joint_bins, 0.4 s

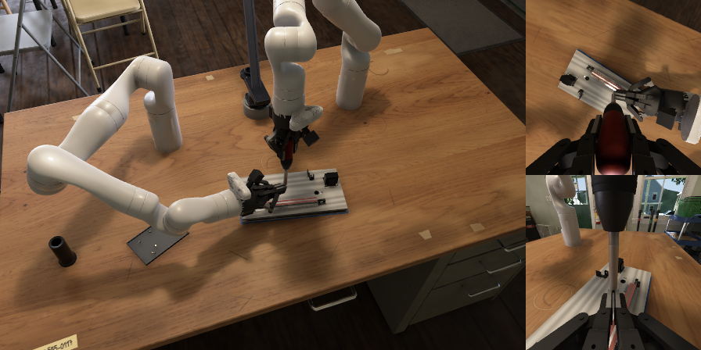R joints -41 87 -65 104 0 40 109, 426 -74 93, -24 92 -30, 97 26 0, 2. L joints 79 42 63 76 -36 83 -40, 421 -51 251, 2 1 -100, 36 -93 -1, 32. Camera 1155 -357 1109, -60 20 -77, 31 95 0

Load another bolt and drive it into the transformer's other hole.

128 128 128 128 128 128 128 0 132 135 143 126 118 136 77 0
